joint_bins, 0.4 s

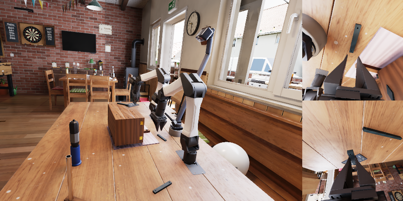R joints -54 -17 129 42 104 28, 199 -527 86, 5 -49 -87, 100 8 1, 13. L joints 76 2 118 45 91 3, 131 19 50, 8 -24 -97, 96 29 1, 28. Camera 474 923 483, -28 -93 -24, -96 27 7

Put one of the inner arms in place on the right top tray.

175 148 91 148 117 112 9 89 67 140 151 118 116 96
